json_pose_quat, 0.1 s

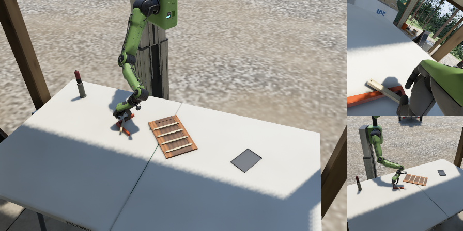R 332 -574 47, -9 -8 -99, -71 -70 12, 8, tips 18 30 106, 18 63 108, 7 44 74, -10 40 66. Base. Camera 1527 -1211 1197, -57 50 -65, 66 75 -1
{"arm": {"position": [0.332, -0.574, 0.047], "rotation": [0.056, 0.921, -0.384, -0.024], "gripper": 0.008, "thumb": [0.018, 0.030, 0.106], "index": [0.018, 0.063, 0.108], "middle": [0.007, 0.044, 0.074], "ring": [-0.010, 0.040, 0.066]}, "base": [0.000, 0.000, 0.000]}

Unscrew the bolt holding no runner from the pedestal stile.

{"arm": {"position": [0.343, -0.571, 0.052], "rotation": [0.053, 0.924, -0.379, -0.014], "gripper": 0.002, "thumb": [0.018, 0.035, 0.105], "index": [0.019, 0.058, 0.105], "middle": [0.007, 0.044, 0.072], "ring": [-0.010, 0.040, 0.064]}}
